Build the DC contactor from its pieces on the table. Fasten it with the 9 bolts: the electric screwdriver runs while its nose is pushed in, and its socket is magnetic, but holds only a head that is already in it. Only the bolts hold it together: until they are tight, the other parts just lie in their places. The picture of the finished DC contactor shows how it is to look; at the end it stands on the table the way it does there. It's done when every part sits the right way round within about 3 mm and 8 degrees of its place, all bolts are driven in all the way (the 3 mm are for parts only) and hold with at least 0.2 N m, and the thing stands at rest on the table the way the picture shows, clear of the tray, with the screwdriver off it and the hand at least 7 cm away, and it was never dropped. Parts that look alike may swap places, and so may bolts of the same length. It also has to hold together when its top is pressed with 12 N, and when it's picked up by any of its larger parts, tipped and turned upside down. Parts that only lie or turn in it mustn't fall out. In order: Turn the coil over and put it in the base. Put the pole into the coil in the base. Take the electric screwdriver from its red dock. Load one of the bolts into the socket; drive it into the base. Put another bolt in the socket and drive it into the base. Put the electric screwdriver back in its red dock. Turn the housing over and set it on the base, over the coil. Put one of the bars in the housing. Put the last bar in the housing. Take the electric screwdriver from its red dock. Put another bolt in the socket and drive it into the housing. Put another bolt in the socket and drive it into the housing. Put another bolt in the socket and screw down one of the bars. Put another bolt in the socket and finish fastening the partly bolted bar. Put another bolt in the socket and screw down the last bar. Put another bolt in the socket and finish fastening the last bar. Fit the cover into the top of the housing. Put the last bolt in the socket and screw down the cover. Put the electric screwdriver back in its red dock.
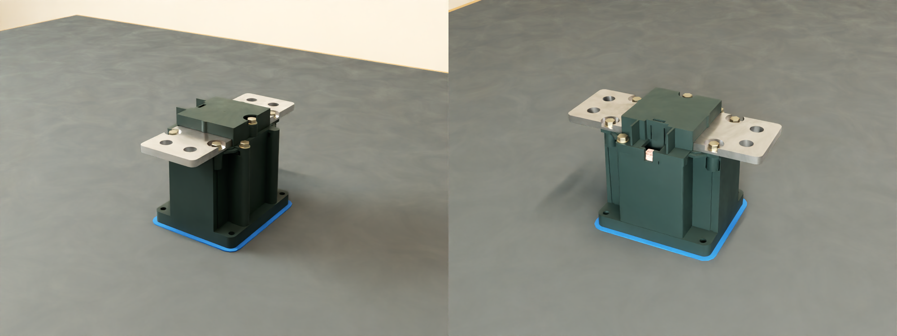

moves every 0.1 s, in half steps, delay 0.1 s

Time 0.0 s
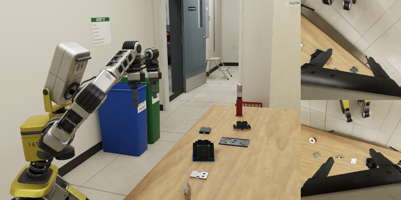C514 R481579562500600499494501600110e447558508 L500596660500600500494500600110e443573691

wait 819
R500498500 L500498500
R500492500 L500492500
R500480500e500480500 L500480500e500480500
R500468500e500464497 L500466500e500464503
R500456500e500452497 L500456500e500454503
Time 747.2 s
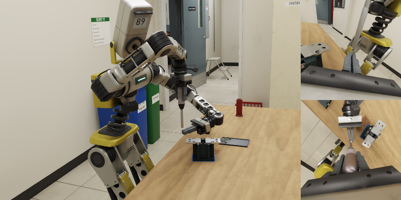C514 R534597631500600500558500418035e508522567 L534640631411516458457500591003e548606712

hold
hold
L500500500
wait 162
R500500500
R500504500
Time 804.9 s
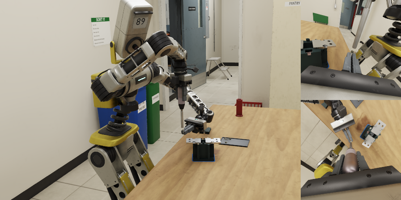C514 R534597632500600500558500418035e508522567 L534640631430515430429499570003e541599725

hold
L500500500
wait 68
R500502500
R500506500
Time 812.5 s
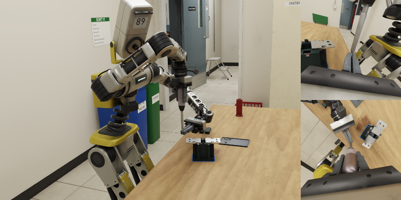C514 R534599632500600500558500418035e509523567 L534640631430515430429500571003e540599725

R499508499
R499510499
R499512499 L500496500497500500500
R499512499
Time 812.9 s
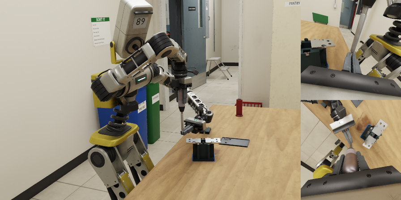C514 R534600631500600500558500418035e509523567 L534641631430516430429499570003e540599725

R499512499
R500510500
hold
hold
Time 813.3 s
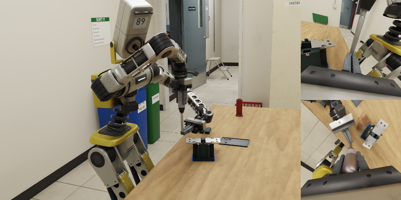C514 R534601631499600500558500418035e509524567 L534641631430516430429500571003e540599726

R500506500
hold
R500504500
R500498500
R500496500
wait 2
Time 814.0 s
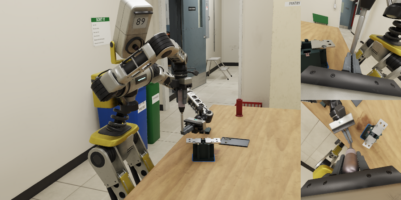C514 R534601631499600500558500418035e509523567 L534641631430515430429500570003e540599726

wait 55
R500500500
R500494500
R500488500
R500484500
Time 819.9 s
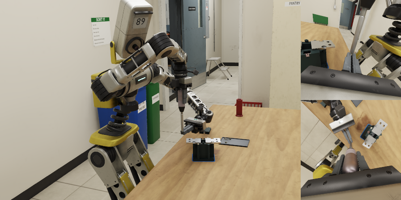C514 R534600631499600500558500418035e509523567 L534640631430514430429500571003e540599726

R500484500
hold
hold
hold
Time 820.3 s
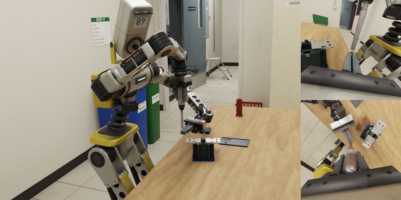C514 R534598631500600500558500418035e509522567 L534640631430515430429500570003e540599726

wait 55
L500500500503500497500
L500500500506500492500
L501500501508500488500
L501500501508500485500
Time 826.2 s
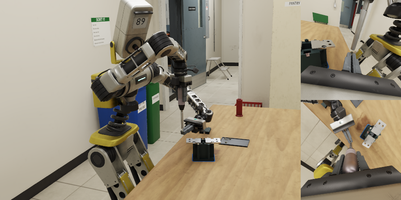C514 R534598631500600500558500418035e509522567 L534640631431518430429501570003e541598726

L501500501508500485500
L503500500509500486500
L501500499508500490500
hold
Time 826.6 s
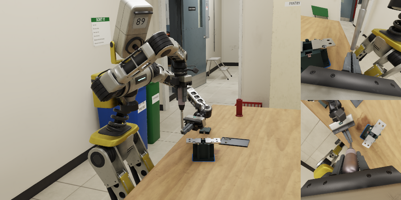C514 R534598631500600500558500418035e509522567 L534640631433529432429504571003e541595728

hold
hold
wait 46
R500502500
R500508500
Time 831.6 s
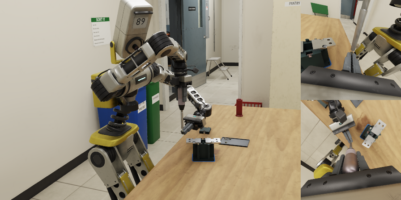C514 R534598631500600500558500418035e509522567 L534640631434532432429504571003e541594728

R500510500
R500510500
R499508499
R499506499
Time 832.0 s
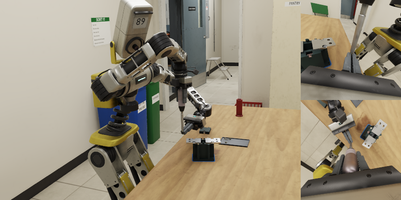C514 R534600631500600500558500418035e509523567 L534640631434532432429504571003e541594728

R500506500
R500508500
R500508500 L500496500
R500508500
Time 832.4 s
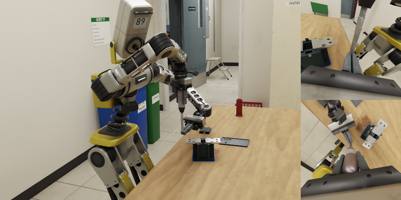C514 R534601631500600500558500418035e509524567 L534641631434532432429504571003e541594728

R500508500
R500508500
R500508500500500500500
hold
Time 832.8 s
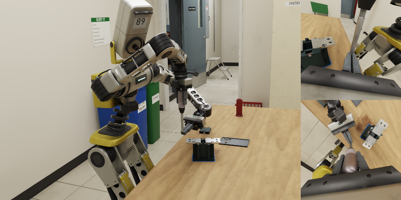C514 R534602631499600500558500418035e510524567 L534641631434533432429504571003e541594728

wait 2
R499500499
R499494499
R500496500
hold
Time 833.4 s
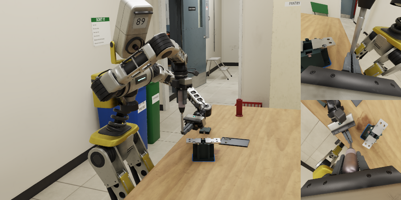C514 R534601631499600500558500418035e509524567 L534641631434532432429504571003e541594728

hold
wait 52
R500500500
R500494500
R500488500
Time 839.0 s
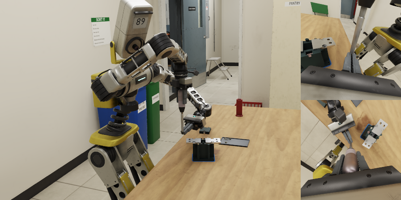C514 R534601631499600500558500418035e509524567 L534641631434532432429504571003e541594728

R500484500
R500484500
hold
hold
